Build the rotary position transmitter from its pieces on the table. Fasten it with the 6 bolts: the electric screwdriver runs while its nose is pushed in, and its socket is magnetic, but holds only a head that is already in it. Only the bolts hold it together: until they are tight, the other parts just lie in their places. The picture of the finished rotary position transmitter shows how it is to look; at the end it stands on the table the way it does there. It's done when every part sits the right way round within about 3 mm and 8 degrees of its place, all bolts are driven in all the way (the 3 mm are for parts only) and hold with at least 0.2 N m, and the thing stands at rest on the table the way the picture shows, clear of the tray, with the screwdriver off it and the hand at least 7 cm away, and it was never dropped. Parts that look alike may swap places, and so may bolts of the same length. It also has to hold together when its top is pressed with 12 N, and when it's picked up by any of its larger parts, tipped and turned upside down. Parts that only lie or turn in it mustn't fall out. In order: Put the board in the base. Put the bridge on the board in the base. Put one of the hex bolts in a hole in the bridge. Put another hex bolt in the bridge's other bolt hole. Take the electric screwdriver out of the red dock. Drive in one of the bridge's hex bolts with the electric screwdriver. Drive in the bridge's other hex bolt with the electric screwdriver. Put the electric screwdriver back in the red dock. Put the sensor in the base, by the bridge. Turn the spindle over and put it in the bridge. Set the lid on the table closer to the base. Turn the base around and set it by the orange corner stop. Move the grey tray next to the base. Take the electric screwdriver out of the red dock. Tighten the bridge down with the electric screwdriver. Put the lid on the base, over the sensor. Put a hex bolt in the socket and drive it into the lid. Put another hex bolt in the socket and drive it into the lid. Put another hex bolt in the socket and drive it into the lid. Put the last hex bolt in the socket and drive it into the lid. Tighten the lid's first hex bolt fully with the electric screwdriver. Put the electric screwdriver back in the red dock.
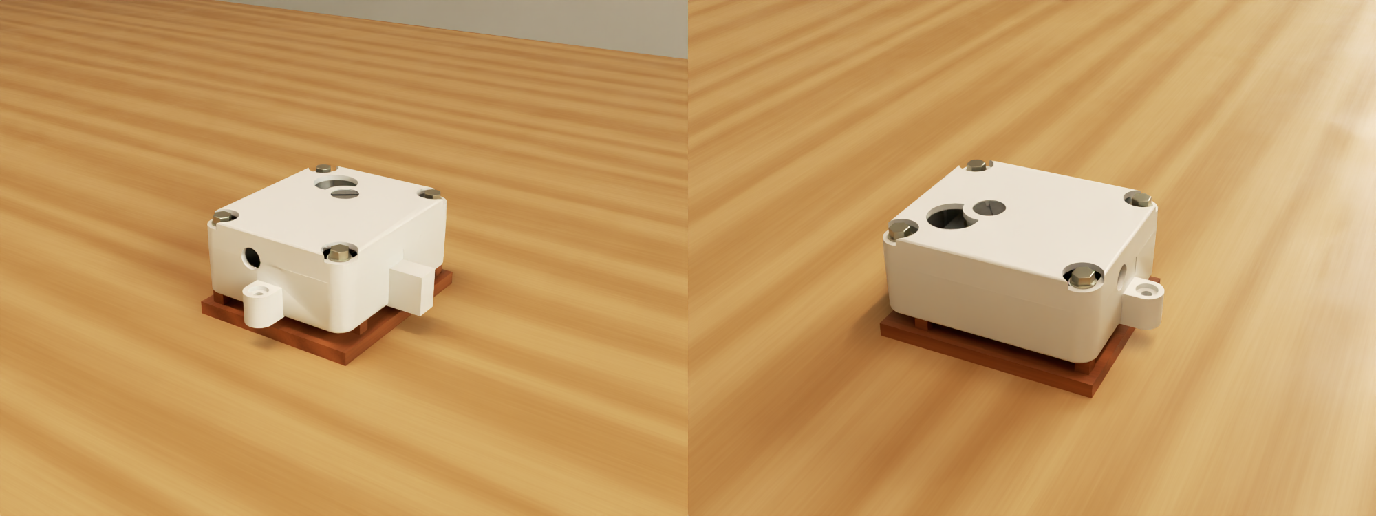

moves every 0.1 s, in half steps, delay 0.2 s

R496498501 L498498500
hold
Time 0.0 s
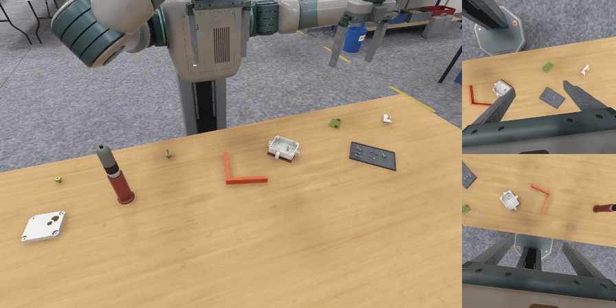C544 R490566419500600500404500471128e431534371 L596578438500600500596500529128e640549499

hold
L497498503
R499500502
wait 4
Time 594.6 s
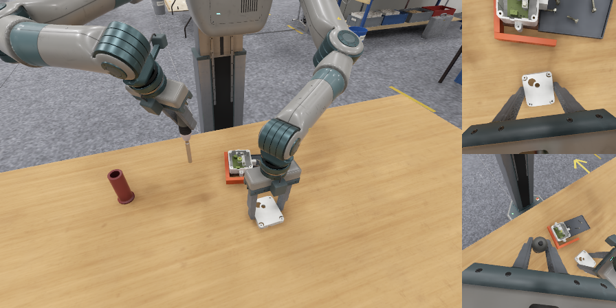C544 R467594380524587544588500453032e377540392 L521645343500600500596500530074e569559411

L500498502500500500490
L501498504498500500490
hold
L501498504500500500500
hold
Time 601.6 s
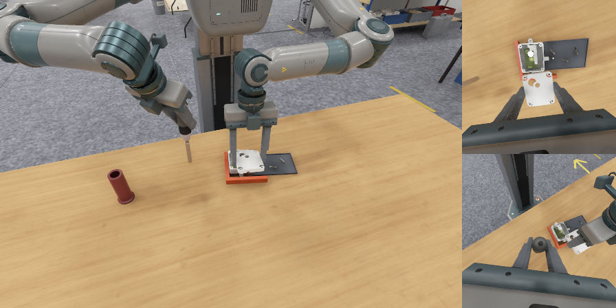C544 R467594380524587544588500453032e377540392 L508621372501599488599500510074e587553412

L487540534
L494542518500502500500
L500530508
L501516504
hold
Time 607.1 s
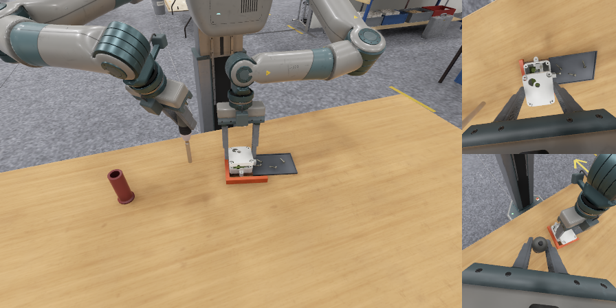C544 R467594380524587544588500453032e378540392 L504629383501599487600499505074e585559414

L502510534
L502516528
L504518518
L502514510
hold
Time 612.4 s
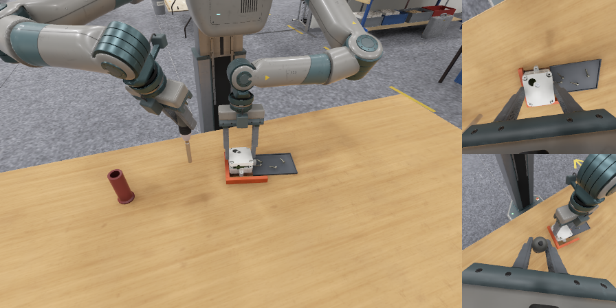C544 R467594380524587544588500453032e378540392 L505635388501599487600500505074e587564416

hold
hold
Le485596551
hold
hold
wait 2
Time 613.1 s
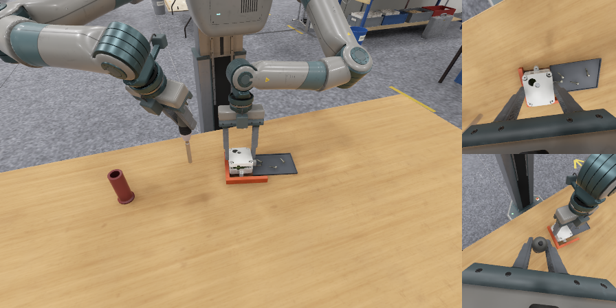C544 R467594380524587544588500453032e378540392 L505635388501599487600500505074e585573421

hold
hold
hold
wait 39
L502502501500500500522
hold
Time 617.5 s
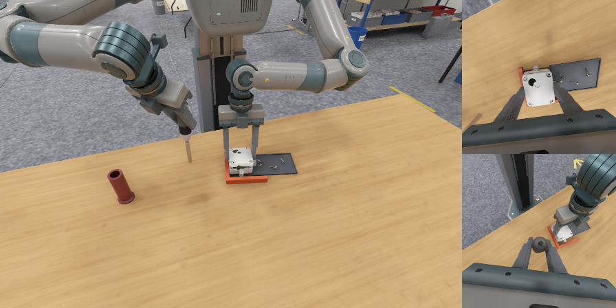C544 R467594380524587544588500453032e378540392 L505635388501599486600500505074e585575422

hold
hold
hold
hold
L500488502
L502470500
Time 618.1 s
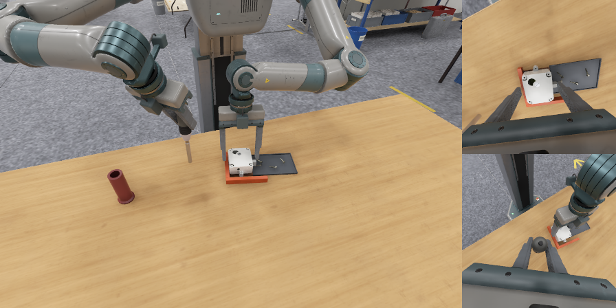C544 R467594380524587544588500453032e378540392 L505635388501599486600500505096e585576422

L506450501499496504516
L517438502500486510500
L530442503502472518500
L538458503504458528500
L542478505508446535500
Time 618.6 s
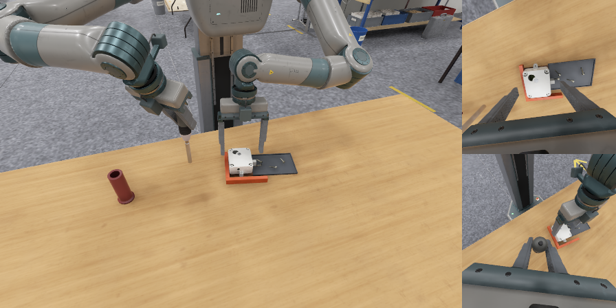C544 R467594380524587544588500453032e378540392 L506627388498599486600503509112e587574422

L543492506511440540500
L542500505516438541500
L544504502518438541500e567544575
L544506502522440540500
L544506502524442540500
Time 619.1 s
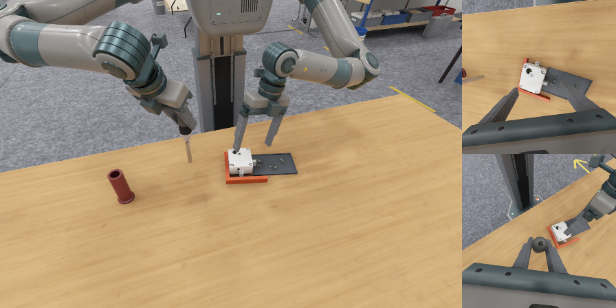C544 R467594380524587544588500453032e378540392 L514624388480597489587523544112e600581433

L542508505528442539500
L540510505529444538500
L540510505533446537500
L540510505535448537500
L540510505537448536500
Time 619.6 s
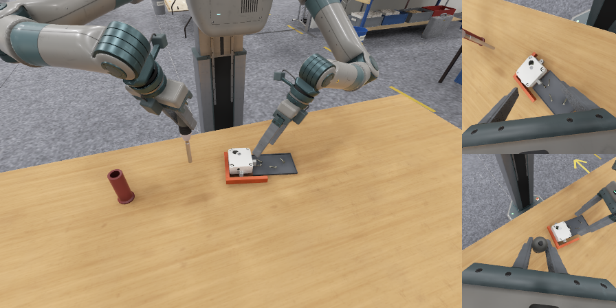C544 R467594380524587544588500453032e377540392 L523625388456590492551532580112e612589449

L538514503539450536500
L536520504538456532500
L531526503535462529500
L525530502528470522500
L517530504518480516500
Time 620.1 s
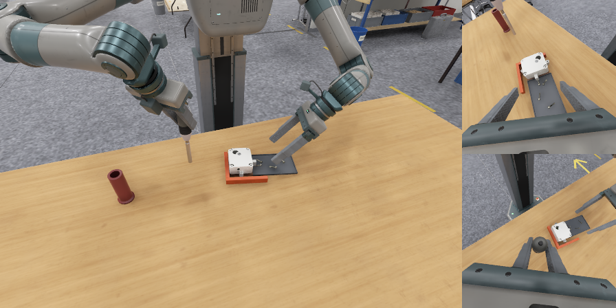C544 R467594380524587544588500453032e377540392 L531629389435576496508512599112e616596463

L511524504511490510500
L505516503
hold
hold
hold
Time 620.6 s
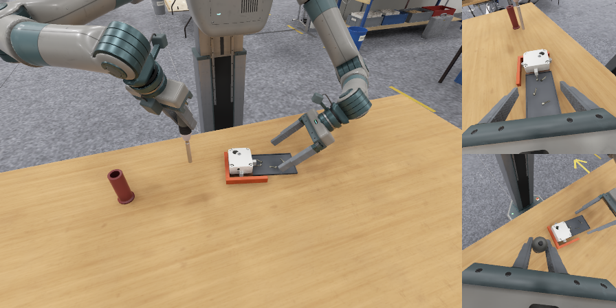C544 R467594380524587544588500453032e377540392 L534634389428570497496500600112e617599469

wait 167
L500488502495504497500
L500476500486512495500
L498472500473526490500
L496480499462542486460
L496490499453552482460
